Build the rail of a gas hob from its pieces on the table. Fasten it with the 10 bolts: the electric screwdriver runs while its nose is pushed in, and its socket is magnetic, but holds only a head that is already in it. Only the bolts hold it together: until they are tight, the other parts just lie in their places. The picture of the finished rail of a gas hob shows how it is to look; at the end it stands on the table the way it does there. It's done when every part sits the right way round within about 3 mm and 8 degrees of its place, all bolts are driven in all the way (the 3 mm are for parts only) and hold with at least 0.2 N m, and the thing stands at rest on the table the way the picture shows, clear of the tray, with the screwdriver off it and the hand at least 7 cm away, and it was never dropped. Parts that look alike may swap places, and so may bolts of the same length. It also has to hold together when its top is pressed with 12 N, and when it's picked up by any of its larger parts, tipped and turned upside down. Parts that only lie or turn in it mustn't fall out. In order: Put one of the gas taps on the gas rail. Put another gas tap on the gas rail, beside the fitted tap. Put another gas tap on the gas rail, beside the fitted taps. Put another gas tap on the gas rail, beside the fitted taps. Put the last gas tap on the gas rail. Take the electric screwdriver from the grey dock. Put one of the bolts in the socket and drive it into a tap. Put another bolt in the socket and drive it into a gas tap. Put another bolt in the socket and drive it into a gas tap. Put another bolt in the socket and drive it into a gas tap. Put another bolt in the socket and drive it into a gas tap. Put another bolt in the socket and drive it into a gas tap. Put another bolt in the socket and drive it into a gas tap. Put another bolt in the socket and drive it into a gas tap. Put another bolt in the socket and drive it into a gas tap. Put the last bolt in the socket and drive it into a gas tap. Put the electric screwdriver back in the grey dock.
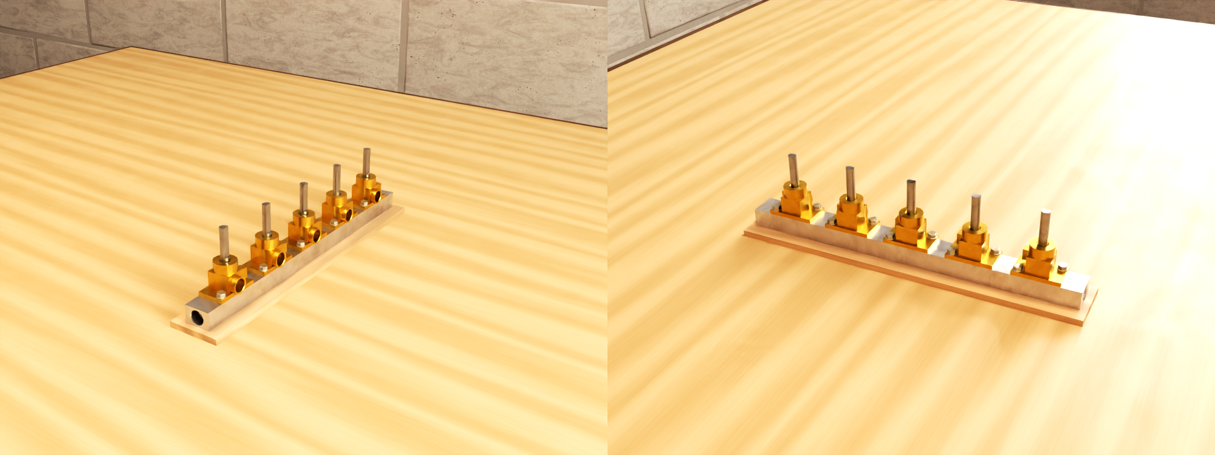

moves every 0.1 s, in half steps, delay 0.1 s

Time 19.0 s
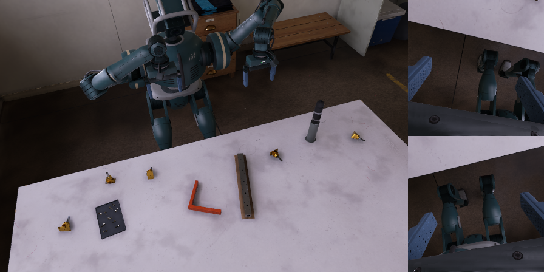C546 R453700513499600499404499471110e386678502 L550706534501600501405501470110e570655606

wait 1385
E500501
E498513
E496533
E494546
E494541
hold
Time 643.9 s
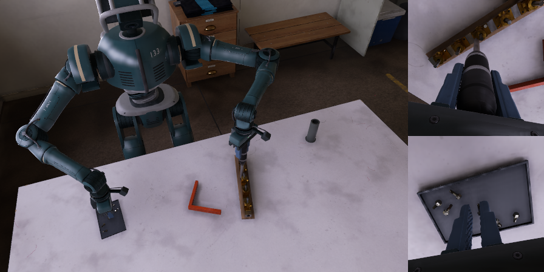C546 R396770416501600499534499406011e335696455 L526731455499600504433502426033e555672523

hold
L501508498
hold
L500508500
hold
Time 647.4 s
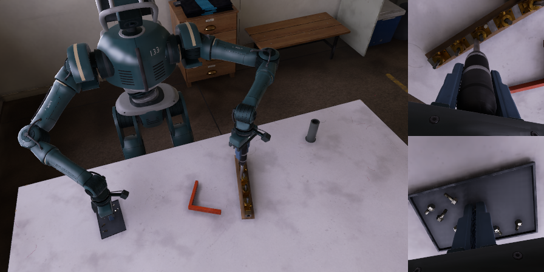C546 R395776416501600499536499407002e336699455 L526732455499600504433502426033e555673523

hold
hold
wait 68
R500500500 L500506500
R500494500 L501500498
R502486499 L501488498
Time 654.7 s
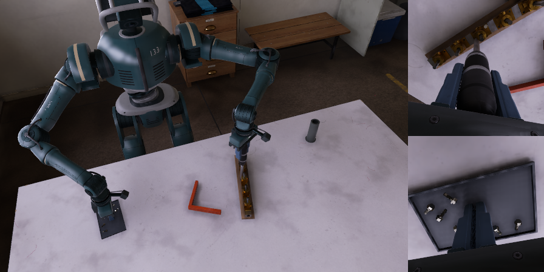C546 R395776416501600499536499407002e336699455 L526732455499600503433502426033e555672523

R504474499499494498500 L500468500
R510466503499484496500 L498446499
R519462508502468492500 L492430498
R528464511503452490500 L484430497499500504500
R535472515500438485500 L468440497496500513500
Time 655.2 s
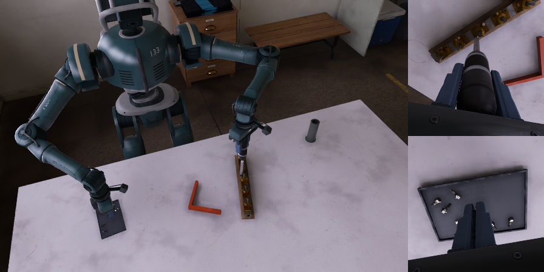C546 R398767417505600500552497415002e334695455 L525720455498600503433501426033e555668523

R538476518499430483500 L448454499492500520500
R540478520497426482500 L426468496487500529500
R544478522495426482500 L410476494487500538500
R544480522493426481500 L401478495486502540500
R542482521491426481500 L395476495483500541500
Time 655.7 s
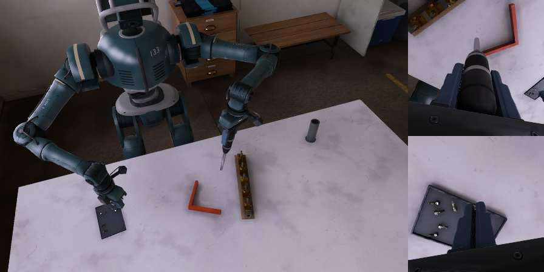C546 R409761422519598505593484466002e335694454 L507710454472596493436476427033e556670524

R544482520490428478500e508494494 L394480497483500541500
R545480518488428478500 L402484500484500539500
R545478518485428479500 L415490499486500533500
R542478519482430478500 L434494499491500524500
R542476521480430475500 L459498498496500513500
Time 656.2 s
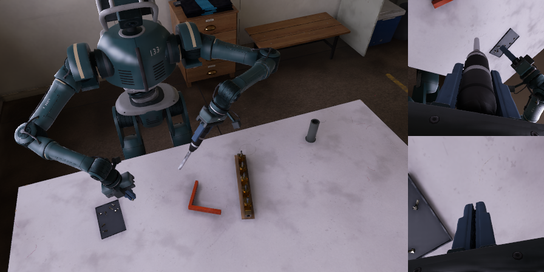C546 R420756426531594511590467528002e337693453 L482706453444581481447448433033e556674525

R539478522480430475500 L480500498498500506500
R540478520478432475500
R540478520475432474500 L500500500498500501500
R542476521473434473500
R542476521471436472500
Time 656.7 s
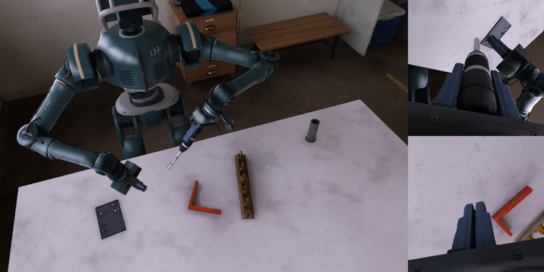C546 R433749432545588517538464585002e339695452 L476706453439576479451443434033e555676524

R541478523469436472500
R541482523469438472500
R544482520469440472500
R540484518470448474500
R535492517475460480500
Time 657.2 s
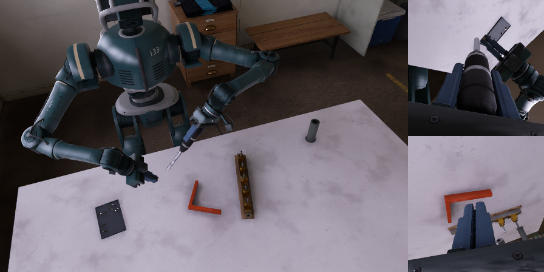C546 R446743438556580522476490597002e343697451 L476706453439576479451443434033e555676524

R529498515483472487500
R520504510492486493500
R511506505497496497500
hold
hold
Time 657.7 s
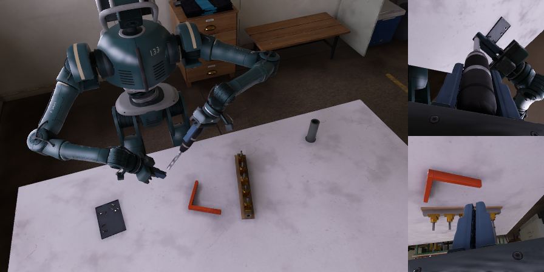C546 R452743441559577523459504591002e346699451 L476706453439576479451443434033e555676524

R500500500500500500500 L500498500
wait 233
R502496501
R504492501
R506486502499500502500
R508482502
R508484502
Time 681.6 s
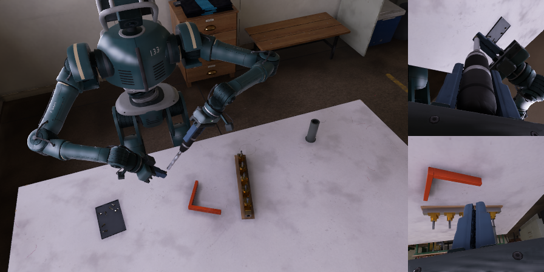C546 R452741441558578523459504591002e347699450 L476706453439576479451443434033e555676524

R508486502
R508488502
R506490502
R507490504
R509488505
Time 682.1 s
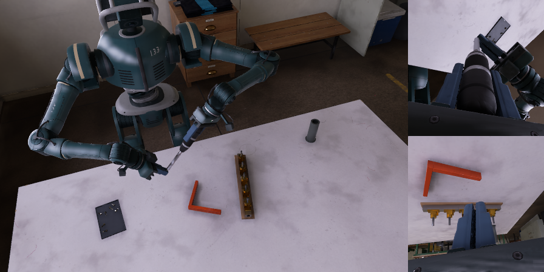C546 R454738441558579523459503591002e348697449 L477706453439576479451443434033e555675524

R509488505
R509490505
hold
hold
hold
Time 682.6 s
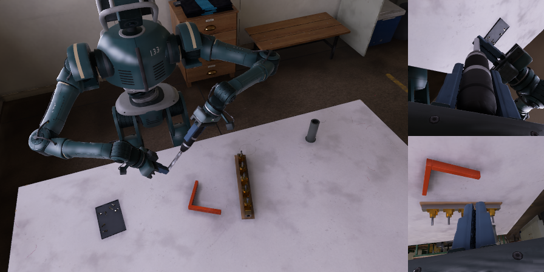C546 R455737442557579522460503591002e349697449 L477705453439576479451443434033e555675524

hold
R503494503
hold
hold
hold
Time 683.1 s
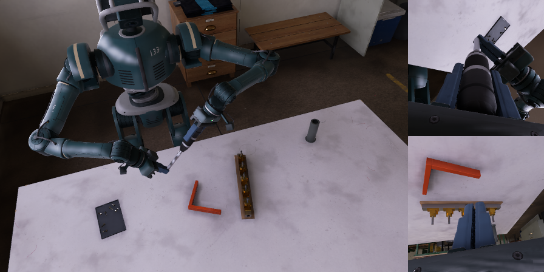C546 R455737442557579522460503591002e349697449 L477705453439576479451443434033e555675524

hold
hold
hold
hold
hold
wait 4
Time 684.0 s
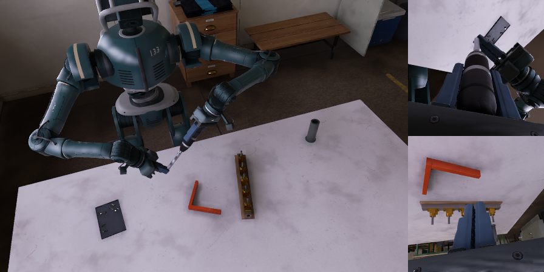C546 R455737442557579522460503591002e349697449 L477705453439576479451443434033e555675524

hold
hold
hold
hold
hold
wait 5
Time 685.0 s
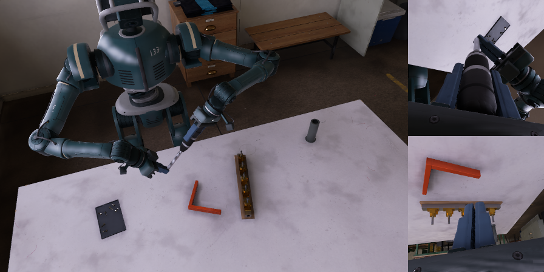C546 R455737442557579523460503591002e349697449 L477705453439576479451443434033e555675524

hold
hold
hold
hold
hold
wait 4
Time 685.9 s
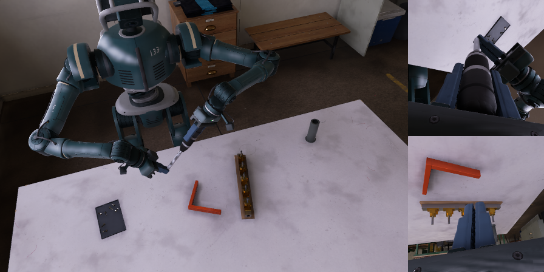C546 R455737442557579522460503591002e349697449 L477705453439576479451443434033e555675524

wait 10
L498502499
R504496501501498498515 L499500498
R504496501501498498509 L499500498500500500500
hold
R504496501
R504494501
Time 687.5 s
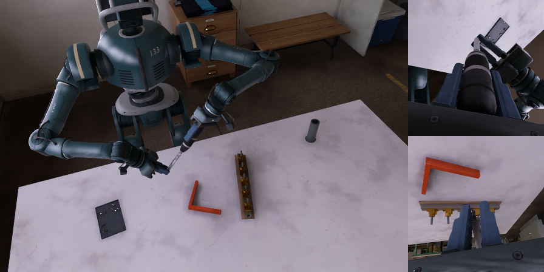C546 R455737442557579523459503591011e349697449 L477705452439577479451443434033e555675524

R500492500 L501498504
R492488498499498498500 L508496502502502501500
R478488491492492500500 L524494497504502493500
R460498486486484504500 L543490488506500487500
R443514481477472506500 L563496479508500480500
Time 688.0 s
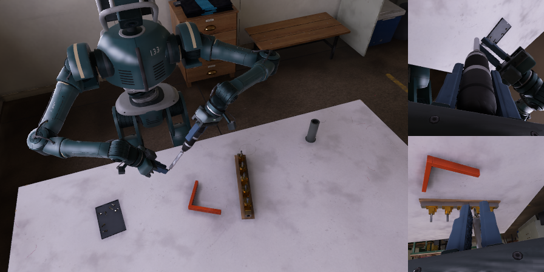C546 R452735441556580522455507589011e346695449 L481704452442579481449446433033e555674524

R432530477469460507500 L578506471510500474500
R428540474464452510500 L588512464511498470500
R427546472463446512500 L594514459512498468500
R426550469467444513500e475484505 L596512458512500466500e485476460
R421552470468444515500 L594510459512500466500
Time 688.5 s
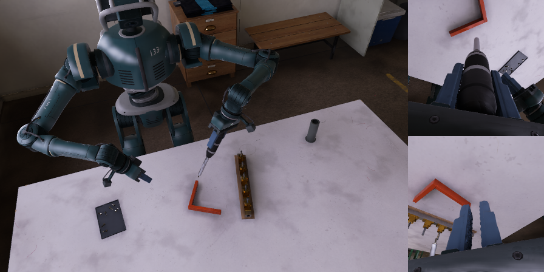C546 R435743435543589517425524562011e339693451 L501706444462592489439466429033e553671518

R419550469468442515500 L593508461512498466500
R420548468473440515500 L588512466512498468500
R419548469476440516500 L575518473511500472500
R421548472478440518500 L559524478509500478500
R421544472480440519500 L536534484505500485500
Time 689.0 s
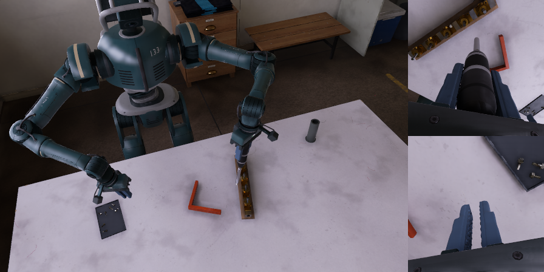C546 R411758426520598508402520500011e332690454 L527711434492600502433496426033e547666506

R423540471482440520500 L518542489501500490500
R430536475486444519500 L506544493
R442530478489454516500 L502538499
R461522484493468510500 L500524500
R476514491496480507500 L499512502
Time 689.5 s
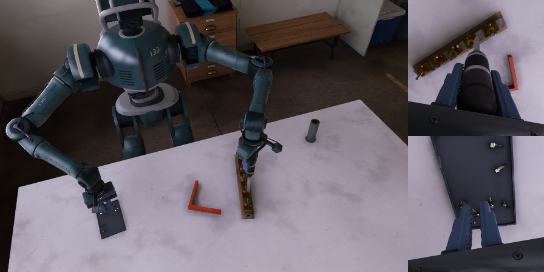C546 R392769419502600500413501451011e329689455 L531722432498600503433501426033e546670504

R489506497 L499504502
R496500499499498502500
hold
hold
hold
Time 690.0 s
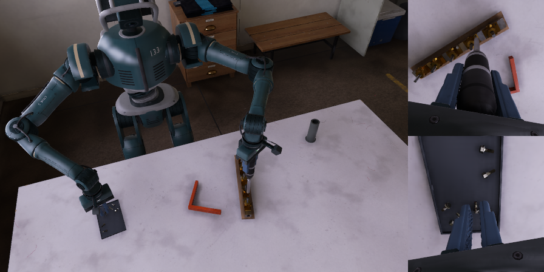C546 R390770419499600499416498446011e329689455 L531723432498600503433501426033e546670505

hold
hold
hold
hold
hold
hold
hold
hold
L500498500
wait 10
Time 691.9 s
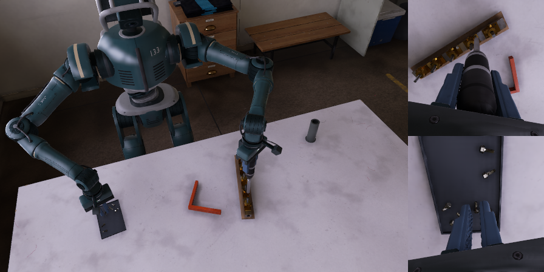C546 R390770419499600499416499446011e329689455 L531723432498600503433501426033e546670505

hold
hold
hold
hold
hold
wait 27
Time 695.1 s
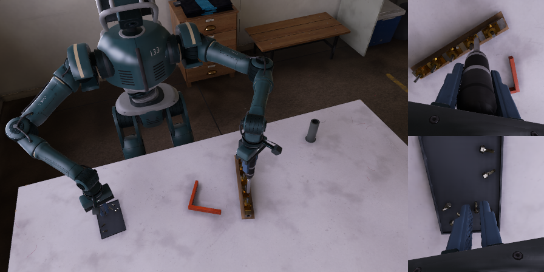C546 R390770419499600499416499446011e329689455 L531723432498600503433501426033e546670505

hold
hold
hold
hold
hold
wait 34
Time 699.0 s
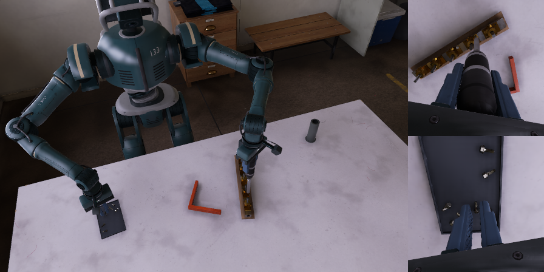C546 R390770419499600499416499446011e329689455 L531723432498600503433501426033e546670505

hold
hold
hold
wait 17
L500500500
L501504502
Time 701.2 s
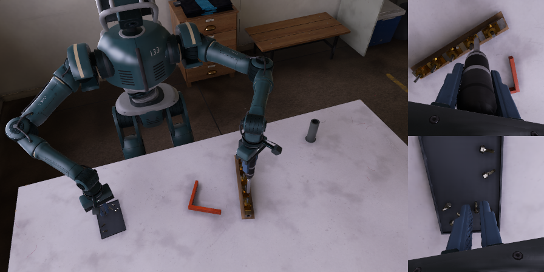C546 R390770419499600499416499446011e329689455 L531723432498600503433501426033e546670505

L501508502
L501510502
L499510502
L499510502
L500510500
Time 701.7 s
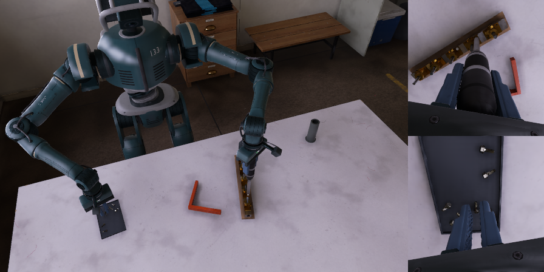C546 R390770419499600499416499446011e329689455 L531726433498600503433501426033e546671505

L500510500
L500510500
L500510500
L500512500
L500512500
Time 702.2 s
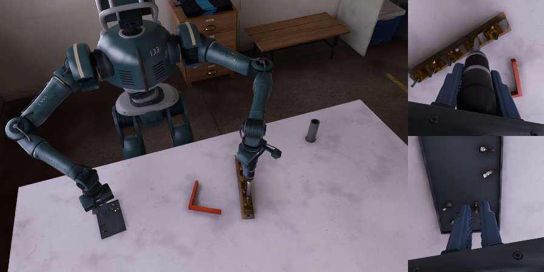C546 R390770419499600499416499446011e329689455 L531729433498600503433501426033e546672505

L500510500
hold
L500506500
L500502500500500500500
R500500500 L500506500
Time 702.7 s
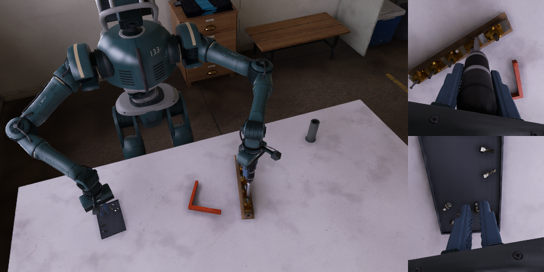C546 R390770419499600499416499446011e329689455 L531730433499600503433502426033e546673505

L500508500
L500508500
hold
hold
hold
hold
